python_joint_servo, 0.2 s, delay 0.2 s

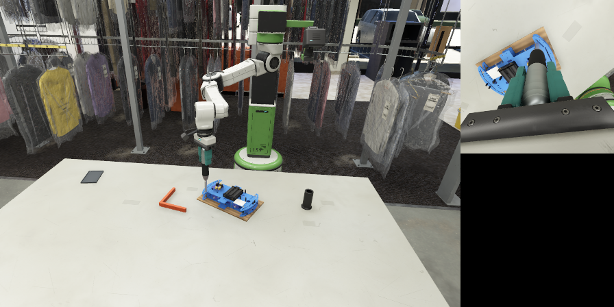R joints 56 78 -90 74 78 -87 -116, 909 -266 210, 0 0 -100, -71 -71 0, 31. Torso joints 499. Base. Camera 1980 -78 810, -88 -7 -46, -8 100 2
arm.servo_j([0.969, 1.355, -1.573, 1.295, 1.365, -1.510, -2.024])
arm.gripper.move(0.031)
torso.move(0.499)
base.move(0.000, 0.000, 0.000)

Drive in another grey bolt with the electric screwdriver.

arm.servo_j([0.969, 1.349, -1.577, 1.292, 1.360, -1.502, -2.026])
arm.gripper.move(0.000)
